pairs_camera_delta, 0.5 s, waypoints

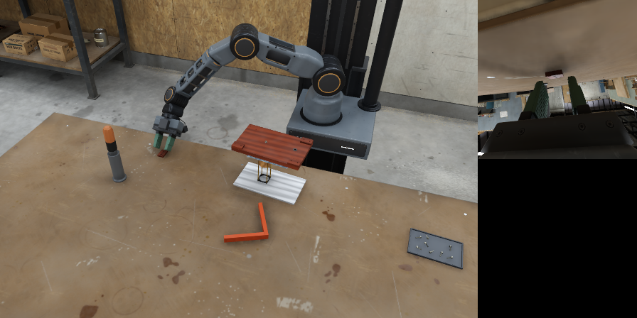R -280 -47 1516, -26 96 -10, 94 22 -27, 35. Base. Camera 979, 0 -76 -65

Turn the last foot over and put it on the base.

position x=+0 y=+7 z=+6 rotation rx=+0.0 ry=+0.4 rz=+0.3 grip=-1 | base forward=+0 left=+0 turn_left=+0.0
